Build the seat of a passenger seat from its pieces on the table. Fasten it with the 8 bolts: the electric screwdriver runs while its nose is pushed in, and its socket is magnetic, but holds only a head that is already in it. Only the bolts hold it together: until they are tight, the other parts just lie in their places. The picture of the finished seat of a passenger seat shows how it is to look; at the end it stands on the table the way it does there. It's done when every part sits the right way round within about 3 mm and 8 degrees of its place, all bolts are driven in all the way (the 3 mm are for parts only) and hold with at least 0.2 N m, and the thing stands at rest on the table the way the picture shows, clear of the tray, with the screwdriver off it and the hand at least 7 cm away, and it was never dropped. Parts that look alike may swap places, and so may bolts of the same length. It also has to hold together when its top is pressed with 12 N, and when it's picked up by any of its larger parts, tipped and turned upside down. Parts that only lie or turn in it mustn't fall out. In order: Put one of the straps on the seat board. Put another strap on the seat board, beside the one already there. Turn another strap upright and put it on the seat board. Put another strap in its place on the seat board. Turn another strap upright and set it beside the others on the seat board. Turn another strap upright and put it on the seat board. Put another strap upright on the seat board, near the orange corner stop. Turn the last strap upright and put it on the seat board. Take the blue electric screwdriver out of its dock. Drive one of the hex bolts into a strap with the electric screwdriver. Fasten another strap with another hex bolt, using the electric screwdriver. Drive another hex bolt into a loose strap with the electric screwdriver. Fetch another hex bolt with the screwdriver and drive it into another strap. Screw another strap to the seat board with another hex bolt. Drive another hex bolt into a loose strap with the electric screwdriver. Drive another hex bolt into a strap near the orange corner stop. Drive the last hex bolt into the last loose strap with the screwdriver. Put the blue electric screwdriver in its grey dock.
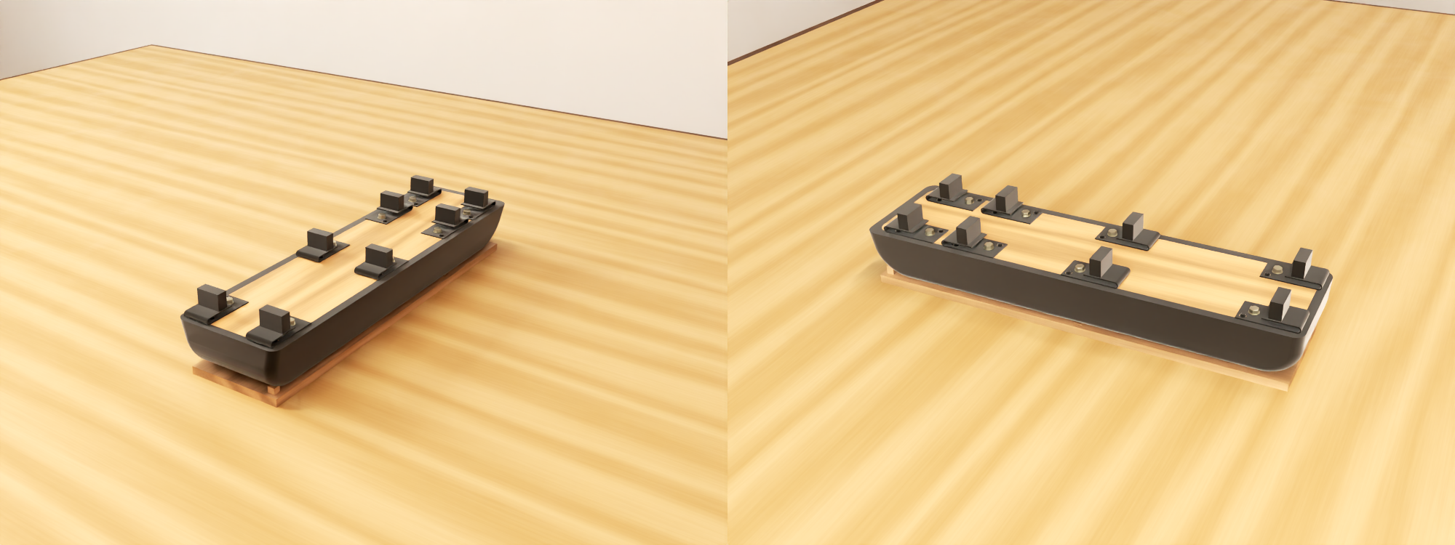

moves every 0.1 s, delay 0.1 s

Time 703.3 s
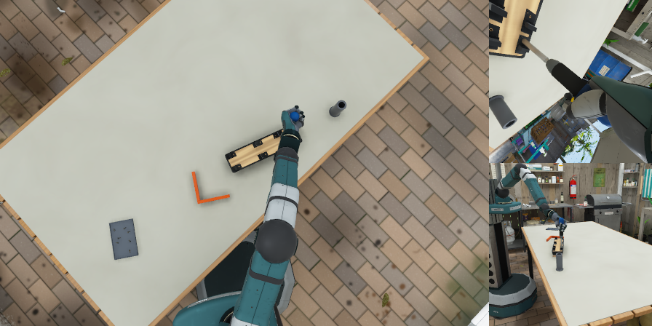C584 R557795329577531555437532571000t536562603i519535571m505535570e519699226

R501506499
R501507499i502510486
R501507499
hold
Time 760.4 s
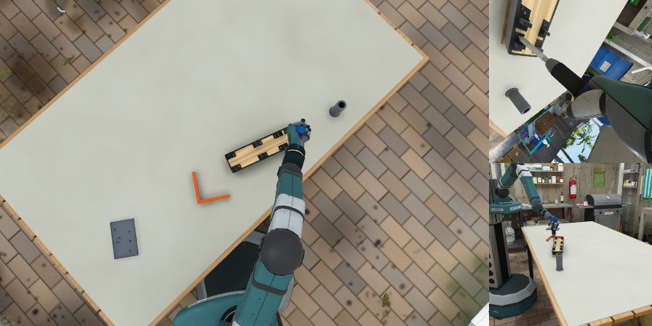C584 R561792316580528552441531574000t536562603i519535571m505536570e521692221

R499501500
R499501500
hold
hold
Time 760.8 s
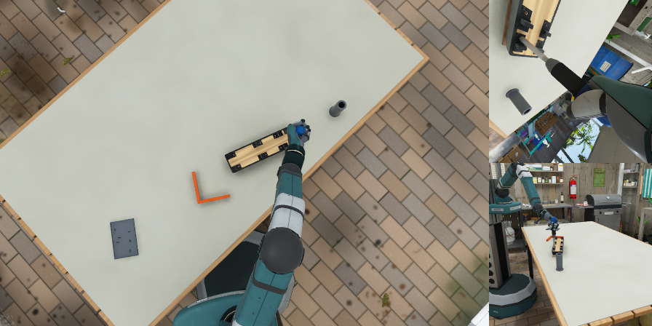C584 R561793316580528552441531574000t536562603i520535571m505535570e521692222

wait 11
Rm501509484
hold
hold
hold
hold
hold
hold
hold
Ri501510486
hold
hold
hold
hold
hold
hold
hold
hold
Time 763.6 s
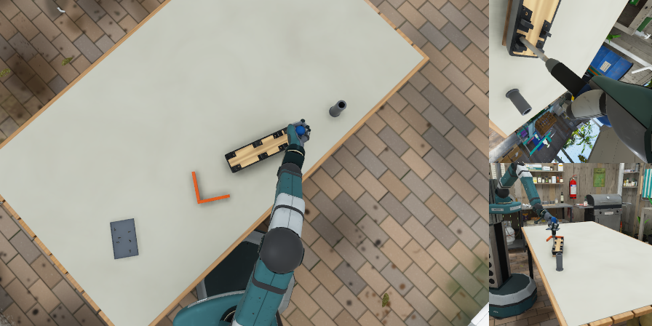C584 R561793316580528552441531574000t536562603i519535571m505536570e522692222

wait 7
Rm500509483
hold
hold
hold
R500499500
R500500500
R500501500
R500501501
R499501500
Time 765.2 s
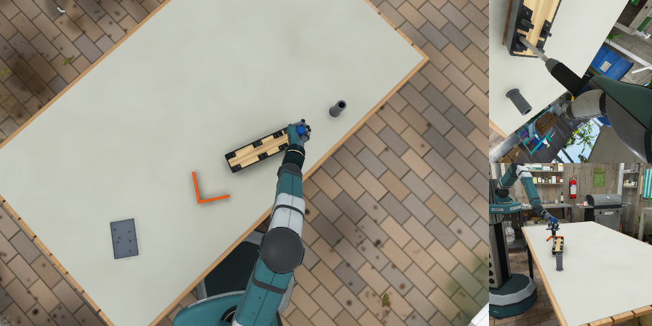C584 R562793316580528552441531574000t536562603i519535571m505536570e522693222

R496501497i502510486
R497500497
R505500500m501509484
R506500503
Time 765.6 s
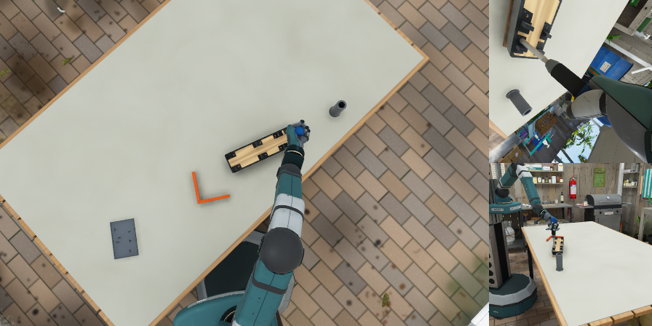C584 R561793315580528552441531574000t536562603i520535571m505535570e521692222

R498500506
R494500503500499500500
R498499495
R503499493500501500500
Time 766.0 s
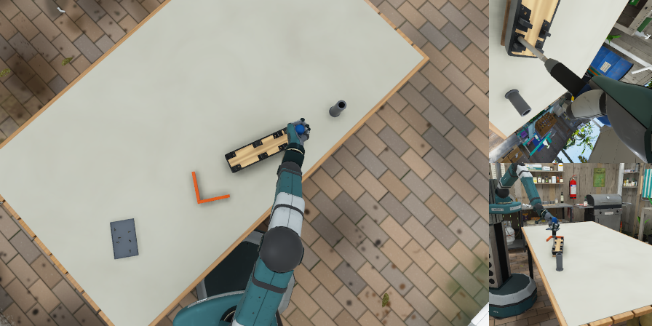C584 R561793316580529553440532574000t536562603i520535571m505536570e521693222

R505499502
R504500507
R499500502
R497500497
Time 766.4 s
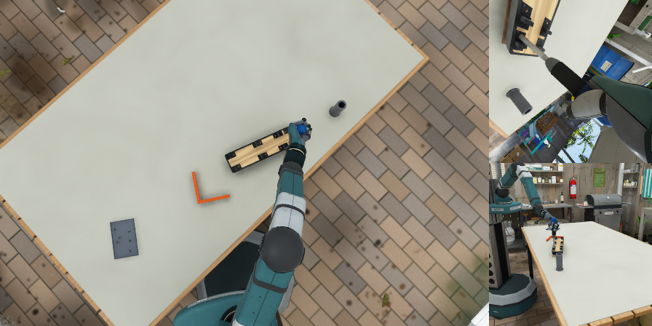C584 R563793317580529552441531574000t536562603i520535571m505536570e522693222

R498502498
R500504500
R500505501500500500500
R501505500
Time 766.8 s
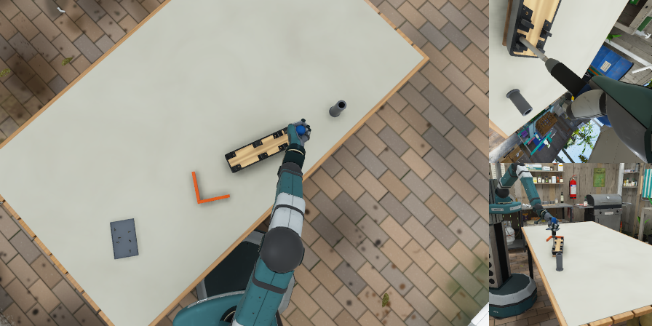C584 R562794316580529552441531574000t536562603i520535571m505536570e522693222

R501505500
R501505500
R501506499
R501506499
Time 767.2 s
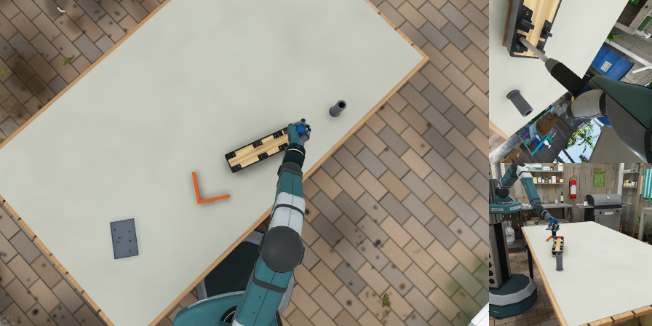C584 R562794316580529552441531574000t536562603i520535571m505536570e522694222

R501506499
hold
R502506499m501509483
hold
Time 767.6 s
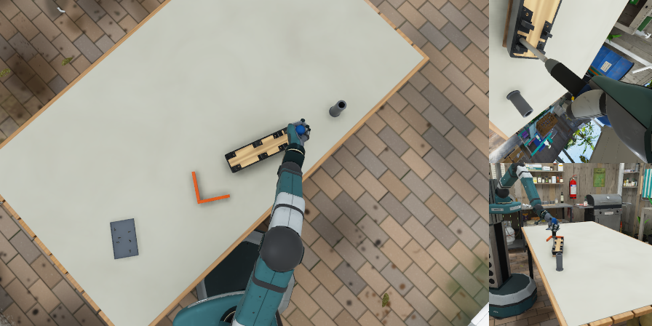C584 R562795316580530552440531574000t536562603i520535571m505536570e522694222

hold
hold
R502506499m502509484
hold
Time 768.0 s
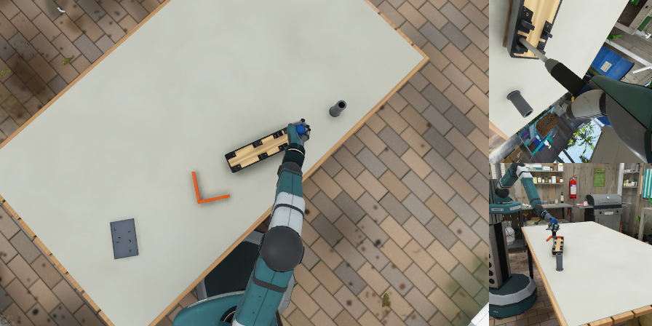C584 R562795317580530552440531574000t536562603i520535571m505535570e522694223

hold
hold
hold
hold
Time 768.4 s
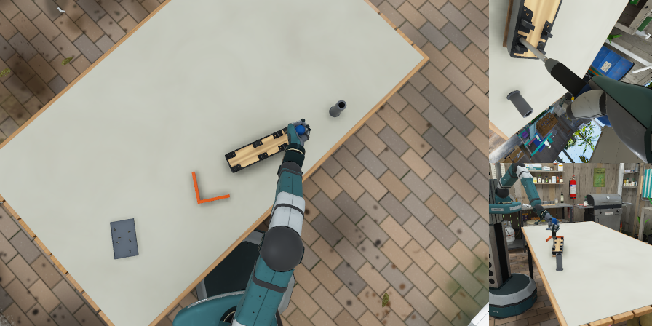C584 R562795317580530552440531574000t536562603i520535571m506536570e522694223

hold
hold
hold
hold
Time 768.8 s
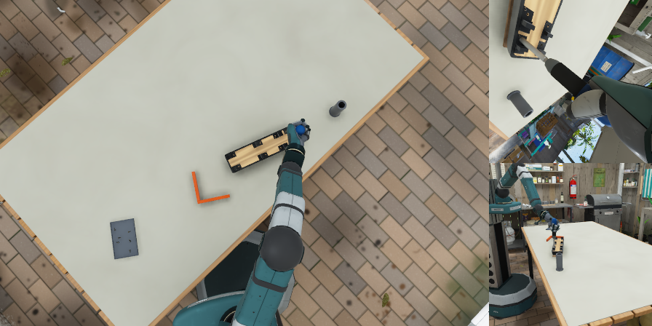C584 R562795317580530552440531574000t536562603i520535571m506536570e522694223

Rm501509483
hold
hold
hold
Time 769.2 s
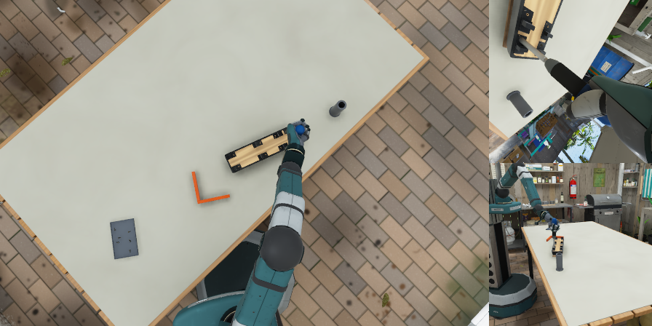C584 R561795317580529552440531574000t536562603i520535571m506536570e522694223

R503505498
hold
hold
hold
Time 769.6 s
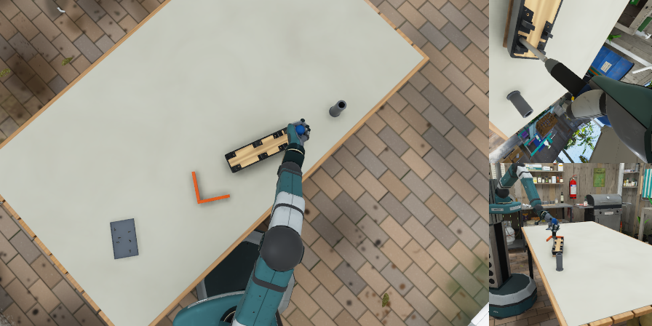C584 R562795317580530552440531574000t536562603i520535571m506536570e522694223

hold
hold
hold
hold
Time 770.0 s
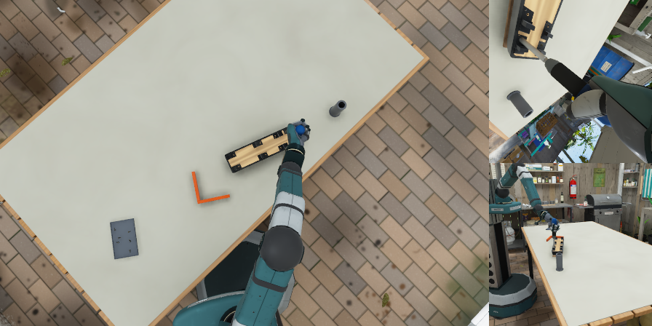C584 R562795317580530552440531574000t536562603i520535571m506536570e522694223

hold
Rm501509484
hold
hold
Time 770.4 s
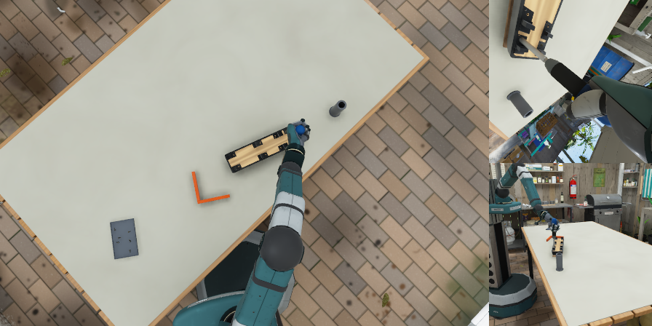C584 R562795317580530552440531574000t536562603i520535571m506536570e522694223

hold
hold
R502504498
R501502497
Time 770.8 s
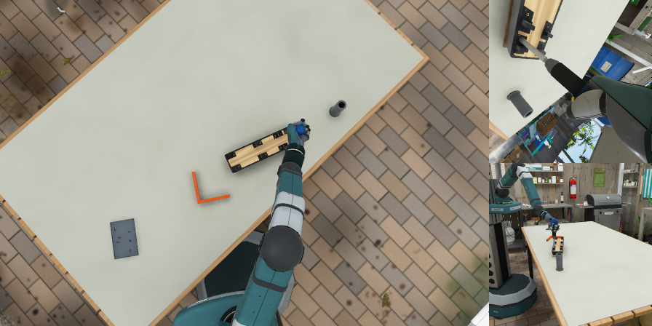C584 R562795317580530552440531574000t536562603i520535571m506536570e522694223

R501500497502500500500
R499499496502500499500
R498498495502499498500
R493498495503498496500
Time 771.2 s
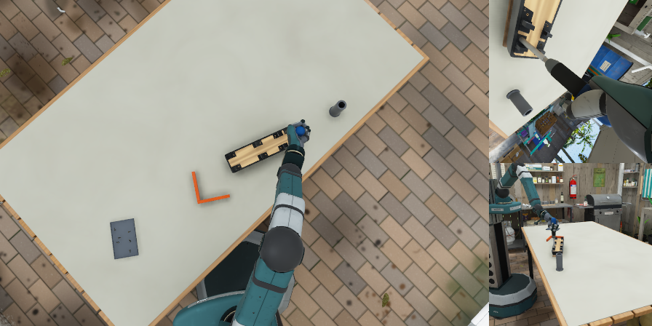C584 R561794315580528553441530575000t536562603i520535571m506536570e522693222

R488497495504496493500
R485497494504495491500
R483497494504494490500i501510486
R482498494503494489500
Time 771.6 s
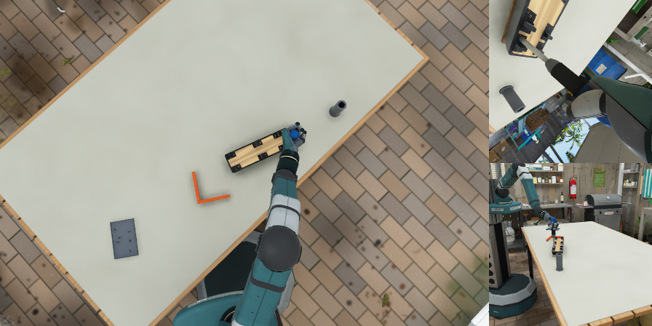C584 R556792313579516559440533573000t536562603i520535571m506536570e520693222

R482499494503494489500m500509483
R482500494503494489500
R482501494503494489500
R485499495503495490500
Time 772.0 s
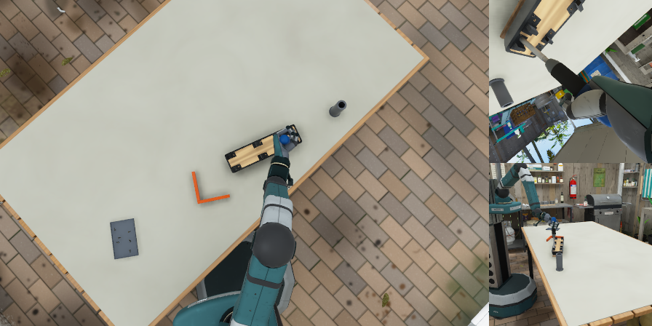C584 R548791311575500566440540569000t536562603i519535571m505536570e517695224

R489497496502497493500
R495492498
R501487500500500501500
R505486501499501503500
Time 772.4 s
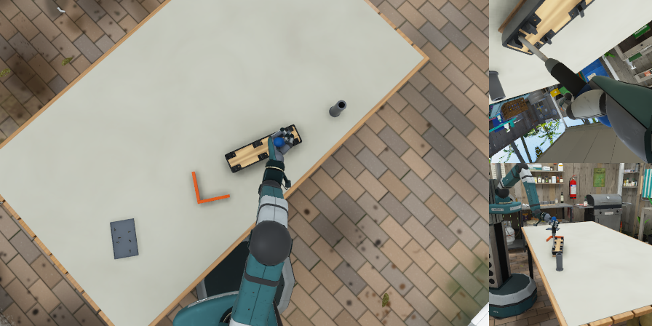C584 R545789310572492568440543568000t536562603i519535571m505536570e516695225

R505488502498501503500i502510486
R504492502499501503500
hold
Rm501509484
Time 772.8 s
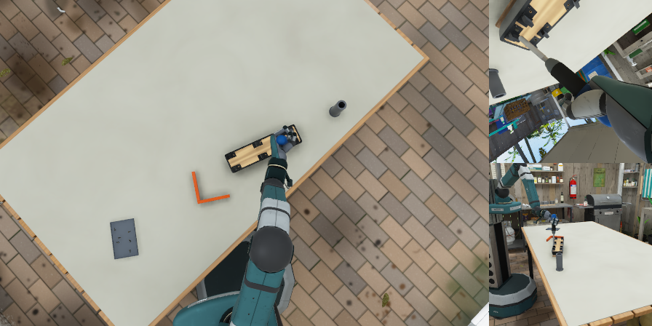C584 R546785311574495567440541569000t536562603i520535571m505536570e516691222

hold
hold
hold
hold
hold
hold
hold
hold
hold
hold
hold
Ri501510486m501509483
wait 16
Ri502510486
hold
hold
hold
hold
hold
Rm500509483
hold
hold
Ri501510486
hold
hold
hold
hold
hold
hold
hold
hold
hold
hold
Rm501509483
hold
hold
hold
Ri502510486
hold
hold
hold
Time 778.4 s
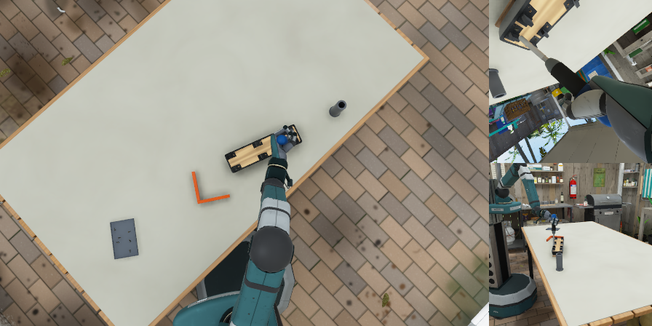C584 R547785311574495567440541569000t536562603i519535571m505536570e516691222

hold
hold
hold
hold
hold
hold
hold
Ri501510486
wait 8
R497497502
R492494506499498501500
R483488511499497501500
R474483514499495501500
R467481511499494502500
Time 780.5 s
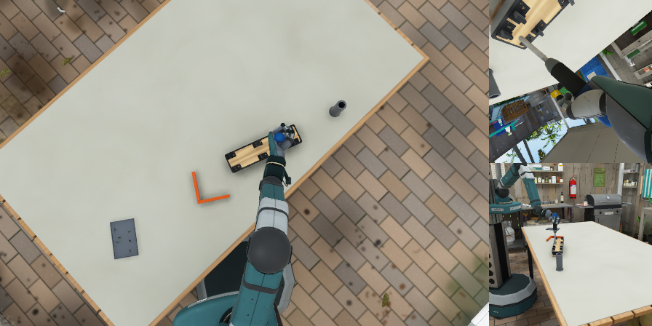C584 R543783314572496569438541567000t536562603i519535571m505536570e514690222

R461484505499494502500
R458491494499493502500
R455498483499493503500
R454502475498493503500
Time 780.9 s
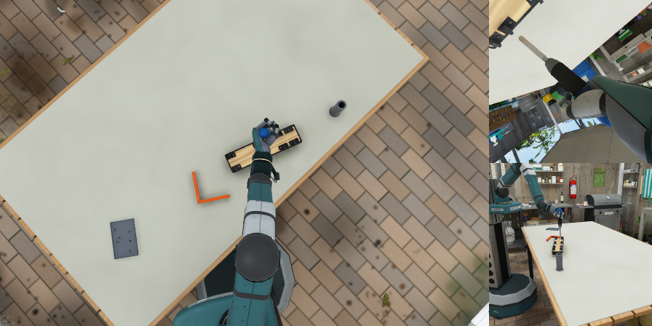C584 R527777315566498575431540561000t536562603i519535571m505536570e507684219

R453503473498492503500
R453504472498492503500i502510486
R455503472498492502500
R455503472498491502500
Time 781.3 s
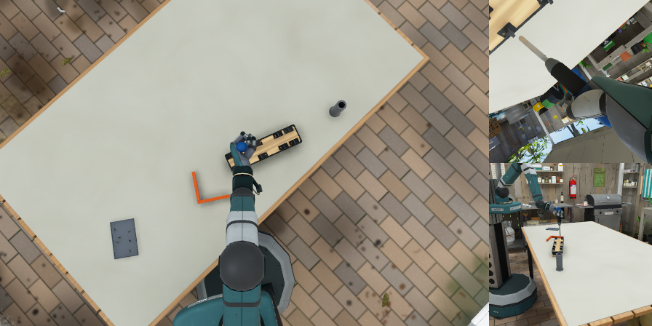C584 R507778304557502582423538552000t536562603i520535571m505536570e499680215

R455502472499491502500
R454503471498490502500
R454503470498490502500
R454503471498490503500
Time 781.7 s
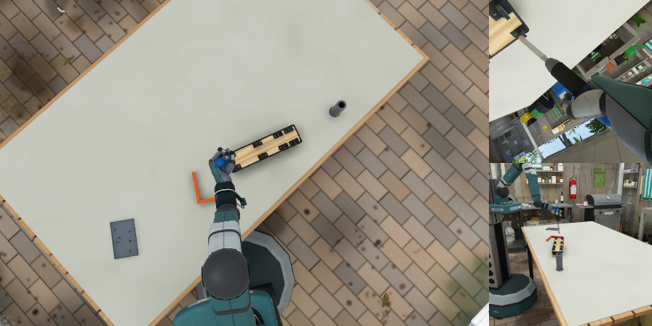C584 R488780293546506589416537540000t536562603i520535571m506536570e491677212

R453504472498489503500
R453504472498489502500
R453504471497488502500
R453503471497488502500i501510486
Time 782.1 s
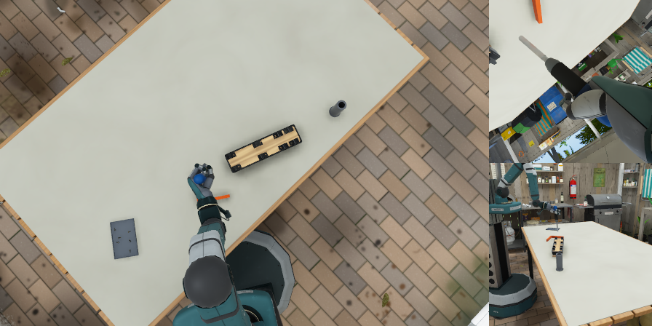C584 R468782281531509594410535526000t536562603i520535571m506536570e482676208

R453503471497488502500
R453504471497488501500
R453504472497488501500
R453504472497488502500m501509484
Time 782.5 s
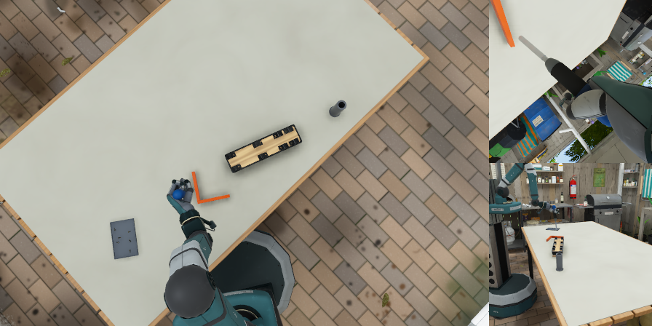C584 R449783269515513598406534510000t536562603i520535571m505536570e473675204

R454504471497488502500
R454505471497488501500
R453505471497488501500
R452504471497488501500
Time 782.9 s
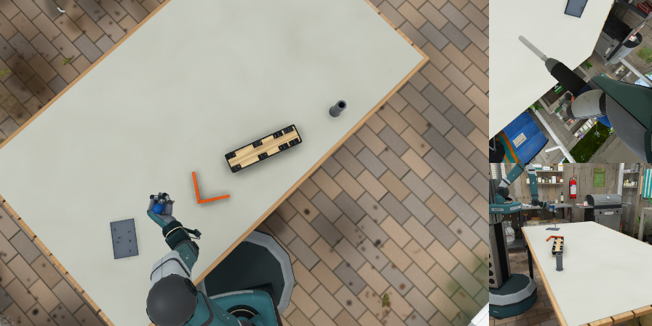C584 R430785257498517599406532493000t536562603i520535571m506536570e464676199

R453504470497488501500
R453504469496488500500
R454504469496489500500
R454503470497489500500
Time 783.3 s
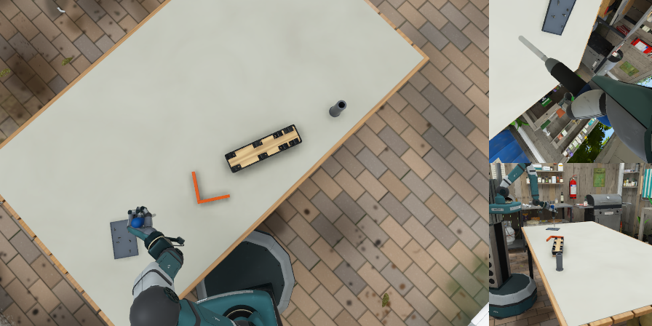C584 R410787245482520596408531476000t536562603i520535571m506536570e456677193

R454503470497489500500
R456504468496490500500
R460507467496490500500
R467511463497490500500m500509483
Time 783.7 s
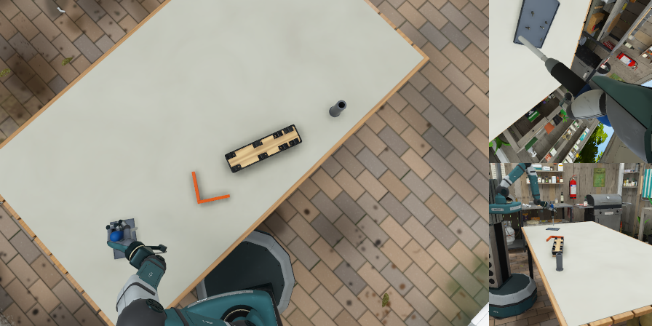C584 R391789233468524592413530462000t536562603i519535571m506536570e449678186

R475516460498490500500
R484518460498491500500
R491518462498492500500i502510486
R495515469498494500500
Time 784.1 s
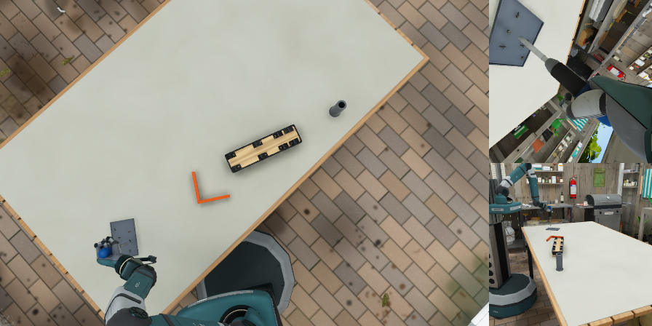C584 R380796218456526586418529450000t536562603i519535571m505536570e441683181

R496511479499496500500
R497505489499497500500
R499502495
R500500498499499499500
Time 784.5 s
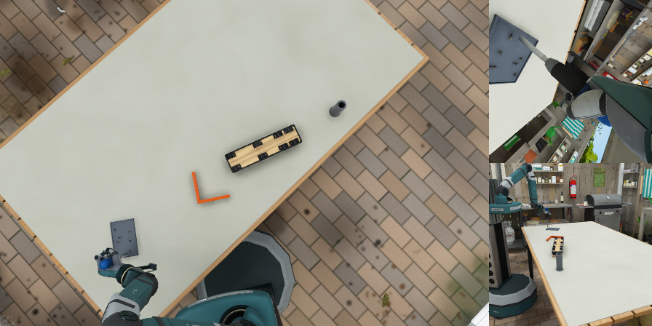C584 R378801209451527583421528445000t536562603i520535571m505536570e436687178

hold
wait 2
R501499499
hold
hold
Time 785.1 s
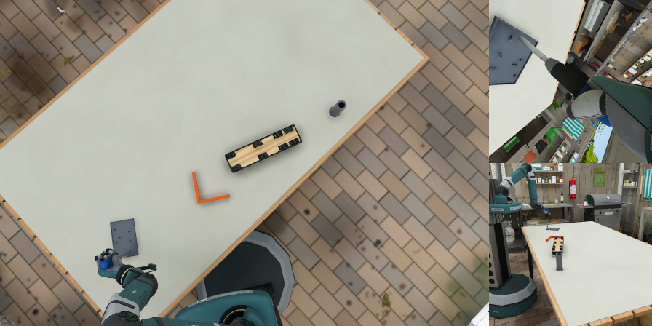C584 R378801209451527583422528444000t536562603i520535571m505536570e436687178

hold
Rm501509484
hold
hold
hold
hold
Ri501510486
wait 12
Ri502510486
hold
hold
hold
hold
hold
hold
hold
hold
hold
hold
hold
R501499501499500499500
R505499503499501500500i501510486m500509483
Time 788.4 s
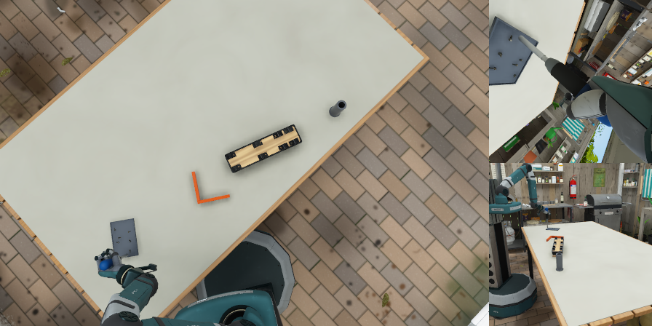C584 R378801209451527583422529444000t536562603i520535571m506536570e436687178

R510500505499502500500
R512503507499503500500
R511505508
R507506505500502500500
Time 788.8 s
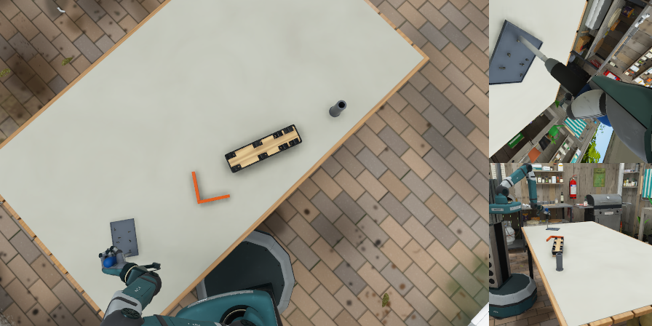C584 R382802211454528584420528447000t536562603i519535571m505536570e437687179

R503505503
R500503502
R498501502
R496500502
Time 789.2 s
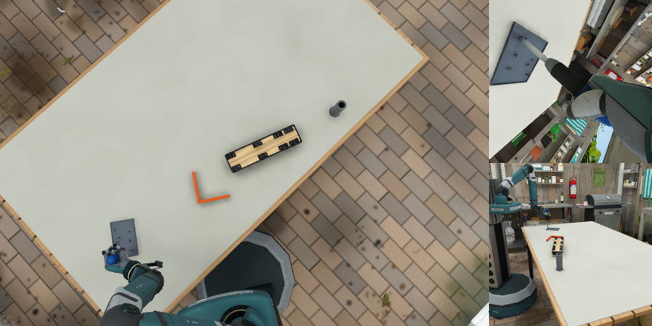C584 R383804213455527585419528448000t536562603i519535571m505536570e435689181

R495500501
R495499500
R495499499i502510486
R495499499
